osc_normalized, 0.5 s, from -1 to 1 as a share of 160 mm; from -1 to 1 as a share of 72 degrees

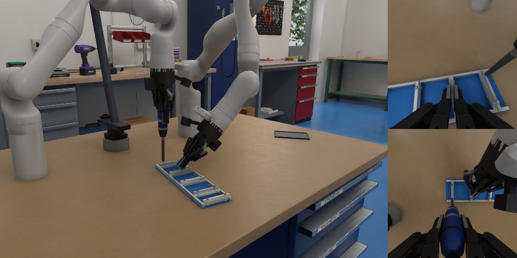R 291 12 183, 0 0 -100, 97 -24 0, 30. L 379 25 49, -27 -61 -74, -92 40 0, 4. Camera 1093 -584 408, -71 65 -26, 67 74 1

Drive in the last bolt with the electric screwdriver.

[0.001, -0.001, -0.005, 0.000, 0.000, 0.000, 1.00, 0.000, 0.000, 0.000, 0.000, 0.000, 0.000, 0.84]
